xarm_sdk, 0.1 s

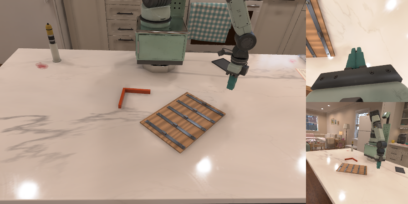R 317 311 77, 1 0 -100, -78 63 0, 4. Camera 1155 -93 649, -78 5 -62, 3 100 4
arm.set_servo_cartesian([317.1, 310.5, 76.8, -179.8, 0.3, -129.0])
arm.set_gripper_position(40)

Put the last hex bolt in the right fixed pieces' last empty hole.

arm.set_servo_cartesian([355.5, 293.8, 76.8, -179.8, 0.3, -111.5])
arm.set_gripper_position(0)
